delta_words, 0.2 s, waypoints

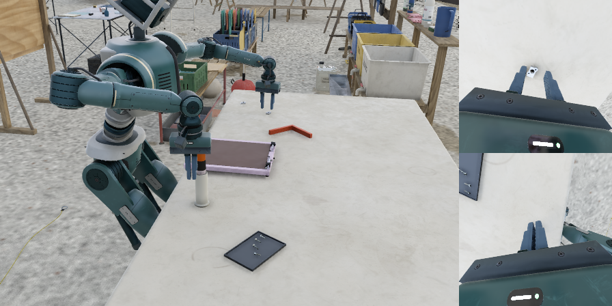R -103 586 1162, 0 100 0, -100 0 -1, 3. L 186 696 2112, 0 100 0, -94 0 34, 36. Base. Camera 738, 0 41 91, 100 -1 0

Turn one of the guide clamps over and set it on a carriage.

R open 3 L right 1 down 11 near 2 cw 9
